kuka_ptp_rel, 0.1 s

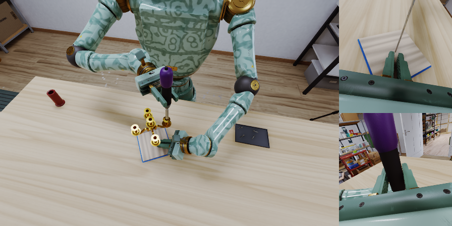R joints 68 28 -76 122 2 -52 -94, 518 65 305, 72 70 0, 70 -72 1, 29. L joints 59 22 -66 58 -81 71 -110, 541 28 21, -9 -86 -49, -99 10 0, 8. Torso joints 281. Base. Camera 827 131 690, -56 -12 -82, -21 98 0

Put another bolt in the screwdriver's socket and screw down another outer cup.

R: PTP_REL {A1 0.45, A2 0.01, A3 0.10, A4 0.27, A5 0.76, A6 -0.41, A7 -0.08}
R: GRIP(1.4)
L: PTP_REL {A1 0.13, A2 0.84, A3 0.09, A4 0.76, A5 0.10, A6 0.36, A7 0.11}
L: GRIP(8.9)
